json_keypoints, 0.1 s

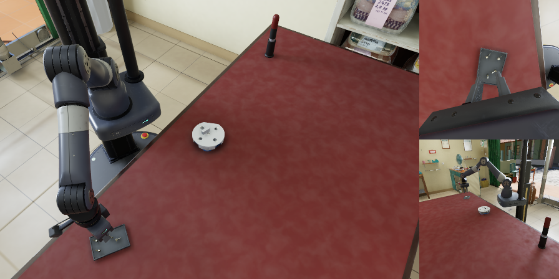R 577 -233 84, 0 0 -100, -95 -31 0, 30. Base. Camera 1038 -154 966, -52 34 -78, 54 84 0
{"arm": {"points": [576.5, -232.7, 204.3, 600.2, -224.8, 84.3, 552.9, -240.4, 84.3]}, "base": [0.0, 0.0, 0.000]}

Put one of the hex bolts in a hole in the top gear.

{"arm": {"points": [583.2, -255.8, 192.3, 605.8, -245.3, 72.3, 560.4, -265.9, 72.3]}, "base": [0.1, -0.1, 0.000]}
